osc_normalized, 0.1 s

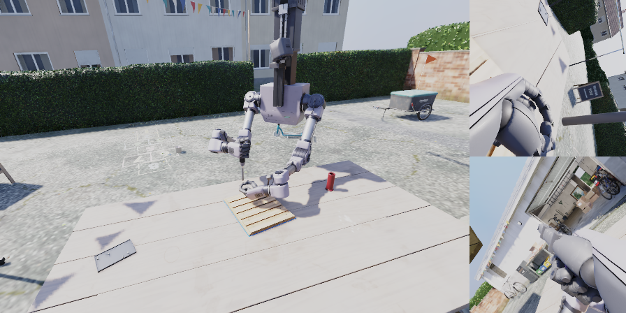R 527 49 336, -67 74 3, 74 66 6, 0, tips 65 95 80, 21 35 64, 5 32 59, -11 29 55, -27 39 68. L 570 -4 112, -39 -92 7, -81 38 44, 0, tips 15 -42 108, 21 -52 109, 5 -44 67, -12 -41 60, -27 -39 54. Base. Camera 1429 536 734, -76 -51 -41, -54 84 -5

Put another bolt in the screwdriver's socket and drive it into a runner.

[0.000, 0.000, 0.000, 0.000, 0.000, 0.000, 1.00, 0.000, 0.000, 0.000, 0.000, 0.000, 0.000, 0.000, 0.000, 0.000, 0.000, 0.000, 0.000, 0.000, 0.000, 0.000, 0.001, 0.002, 0.003, 0.000, 0.000, 0.000, 1.00, 0.000, 0.000, 0.000, 0.000, 0.000, 0.000, 0.000, 0.000, 0.000, 0.000, 0.000, 0.000, 0.000, 0.000, 0.000, 0.000, 0.000, 0.000]
